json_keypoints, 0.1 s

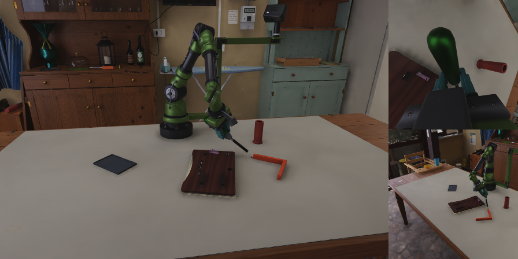R 252 183 92, -41 33 -85, -48 71 51, 33. Camera 1257 -93 507, -92 14 -36, 15 99 0
{"arm": {"points": [301.3, 143.5, 193.5, 264.9, 164.7, 78.1, 239.4, 202.1, 105.1]}}

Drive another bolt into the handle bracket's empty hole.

{"arm": {"points": [293.0, 141.8, 185.0, 253.7, 179.1, 77.5, 244.5, 193.6, 87.8]}}
